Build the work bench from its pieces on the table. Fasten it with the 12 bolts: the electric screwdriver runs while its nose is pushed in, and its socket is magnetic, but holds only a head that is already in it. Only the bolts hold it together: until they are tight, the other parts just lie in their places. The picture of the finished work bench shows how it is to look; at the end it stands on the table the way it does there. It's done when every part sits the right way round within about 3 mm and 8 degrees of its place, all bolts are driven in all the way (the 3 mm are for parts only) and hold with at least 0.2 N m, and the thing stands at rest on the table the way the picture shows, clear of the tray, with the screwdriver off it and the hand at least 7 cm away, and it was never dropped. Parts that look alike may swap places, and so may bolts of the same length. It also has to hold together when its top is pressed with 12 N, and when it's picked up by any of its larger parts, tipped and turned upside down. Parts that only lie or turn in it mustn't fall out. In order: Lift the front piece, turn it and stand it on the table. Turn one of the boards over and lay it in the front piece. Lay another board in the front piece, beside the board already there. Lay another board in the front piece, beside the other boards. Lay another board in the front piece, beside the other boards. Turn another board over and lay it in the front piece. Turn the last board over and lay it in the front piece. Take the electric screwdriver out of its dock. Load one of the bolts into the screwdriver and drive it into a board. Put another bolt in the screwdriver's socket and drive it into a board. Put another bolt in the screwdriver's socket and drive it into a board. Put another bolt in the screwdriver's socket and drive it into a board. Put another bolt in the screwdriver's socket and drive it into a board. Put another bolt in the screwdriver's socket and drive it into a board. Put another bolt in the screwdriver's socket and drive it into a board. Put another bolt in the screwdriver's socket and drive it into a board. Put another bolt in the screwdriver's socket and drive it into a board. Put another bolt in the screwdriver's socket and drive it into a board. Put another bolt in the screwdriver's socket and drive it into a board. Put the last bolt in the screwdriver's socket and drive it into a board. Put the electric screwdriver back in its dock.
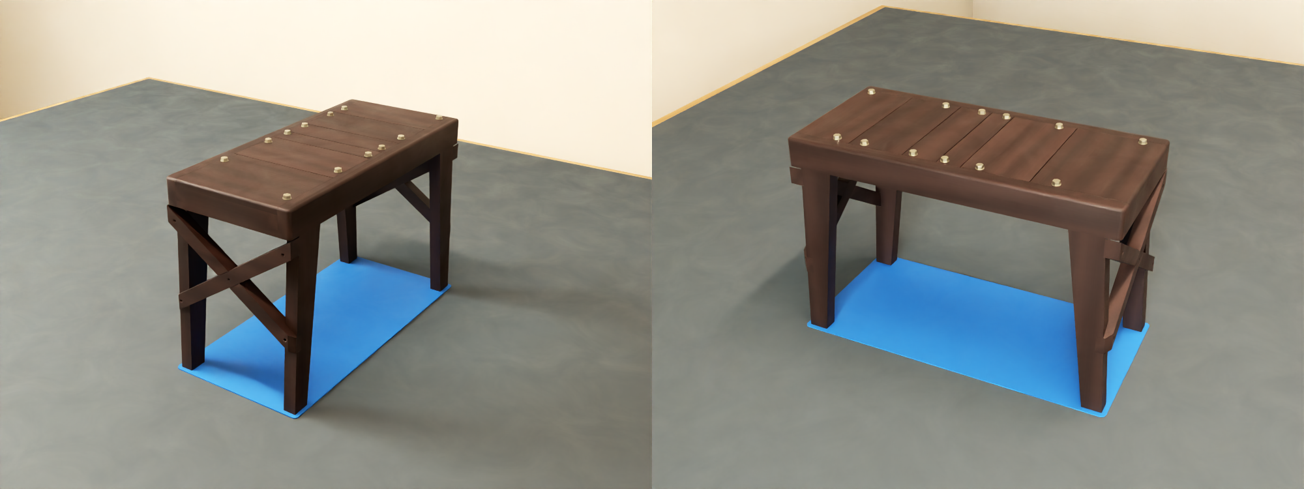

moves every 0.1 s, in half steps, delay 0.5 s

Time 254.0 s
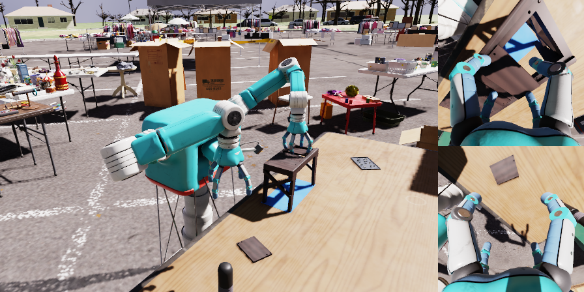C523 R503617445500600501441500419120t500434623i567500623m500567623r434500624e438583420 L581635553504600498560499580079t500546623i551500623m500454623r450500623e584562623

L498500499e498494489
L498500499502500501500
L498498499
Lt500503500i461500490m500497500r538500490
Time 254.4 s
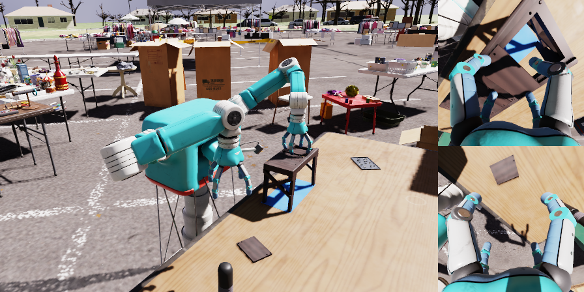C523 R503617444500600501441500419120t500434623i567500623m500567623r434500624e438583420 L580635553503600499560499580079t500546623i550500623m500454623r450500623e584562623

R499496502 Lt500511500i468500495m500488500r531500495
L497498500t500515500i473500498m500485500r526500498
Li475500499r524500499
Li482500501m500493500r518500501
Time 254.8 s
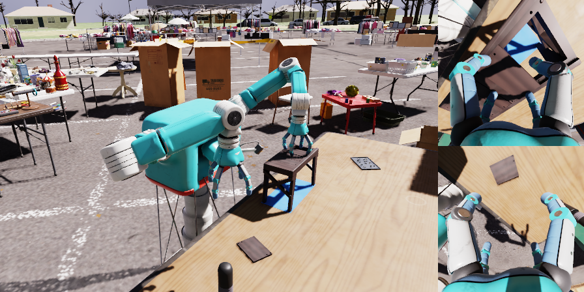C523 R503617444500600501441500419120t500434623i567500623m500567623r434500624e438583420 L580636552501600501560499580079t500546623i550500623m500454623r450500623e584561621

Li517500502r483500502
L499496502i529500501r471500501
Li534500498r466500498
Li529500495r472500495
